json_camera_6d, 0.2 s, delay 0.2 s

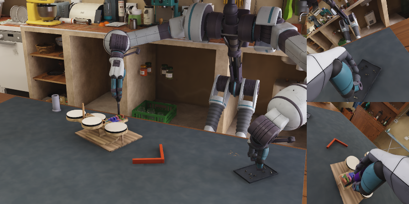R -169 -43 1737, -3 92 38, -10 37 -92, 25, tips 21 34 153, 33 79 154, 9 81 154. L 411 257 1421, 3 92 39, -3 39 -92, 0, tips 24 -45 133, 27 -72 136, 9 -54 93. Base. Camera 1547, 0 -93 -37
{"right": {"position": [-0.169, -0.043, 1.737], "rotation": [0.994, 0.070, -0.083, -0.103, 0.374, -0.922], "gripper": 0.025, "thumb": [0.021, 0.034, 0.153], "index": [0.033, 0.079, 0.154], "middle": [0.009, 0.081, 0.154]}, "left": {"position": [0.411, 0.257, 1.421], "rotation": [0.999, -0.017, -0.043, -0.033, 0.392, -0.919], "gripper": 0.000, "thumb": [0.024, -0.045, 0.133], "index": [0.027, -0.072, 0.136], "middle": [0.009, -0.054, 0.093]}, "base": [0.000, 0.000, 0.000]}

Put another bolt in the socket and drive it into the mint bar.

{"right": {"position": [-0.171, -0.045, 1.737], "rotation": [0.994, 0.068, -0.084, -0.103, 0.373, -0.922], "gripper": 0.010, "thumb": [0.024, 0.058, 0.146], "index": [0.031, 0.068, 0.151], "middle": [0.009, 0.071, 0.150]}, "left": {"position": [0.411, 0.256, 1.421], "rotation": [0.999, -0.017, -0.043, -0.033, 0.391, -0.920], "gripper": 0.000, "thumb": [0.024, -0.045, 0.133], "index": [0.027, -0.072, 0.135], "middle": [0.009, -0.055, 0.092]}, "base": [0.000, 0.000, 0.000]}
